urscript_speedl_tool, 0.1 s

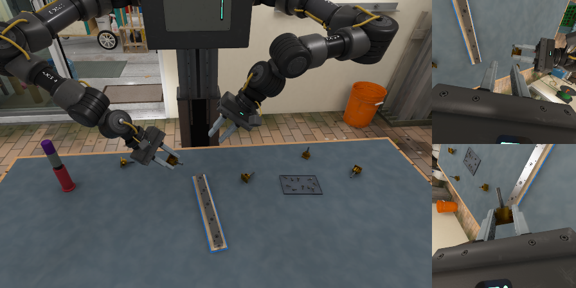R -131 577 610, 69 72 7, -43 48 -76, 30. L 9 465 601, -58 81 -5, -82 -58 6, 26. Camera 777, 1 64 77, 100 -1 0

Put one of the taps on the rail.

speedl(in_tool([0.182, -0.043, 0.037, 0.29, 0.46, -1.13]), a=5) # right
rq_move(253) # right
speedl(in_tool([0.051, 0.009, -0.045, -0.09, 0.02, -0.32]), a=5) # left
rq_move(195) # left
